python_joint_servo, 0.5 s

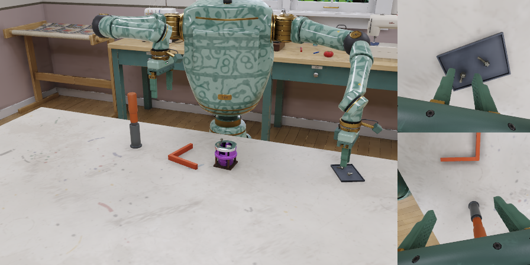R joints 109 48 -95 116 -119 109 -41, 440 -200 242, 0 -1 -100, 96 -28 0, 96. L joints 97 58 -120 74 117 -69 -78, 514 458 37, 0 0 -100, 93 -37 0, 30. Torso joints 294. Base. Camera 1846 183 705, -90 -16 -40, -17 99 -1
right.servo_j([1.898, 0.836, -1.651, 2.029, -2.071, 1.910, -0.711])
right.gripper.move(0.096)
left.servo_j([1.691, 1.007, -2.097, 1.293, 2.047, -1.202, -1.367])
left.gripper.move(0.030)
torso.move(0.294)
base.move(0.000, 0.000, 0.000)

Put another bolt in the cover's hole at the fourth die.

left.servo_j([1.663, 0.990, -2.087, 1.263, 2.052, -1.196, -1.417])
left.gripper.move(0.035)
